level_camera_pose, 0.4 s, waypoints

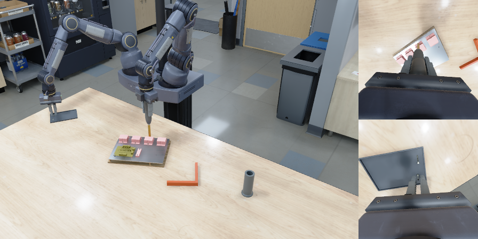R -731 989 1608, -4 100 0, -97 -4 -25, 10. L -163 821 1333, -2 100 0, 68 1 -73, 31. Base. Camera 1007, -1 54 84, 100 2 0
R317747652496600500403496475010 L459705583498600500568501427031 B500500500

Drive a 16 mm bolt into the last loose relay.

R317748652500600501403500476010 L459706583498600500568501427000
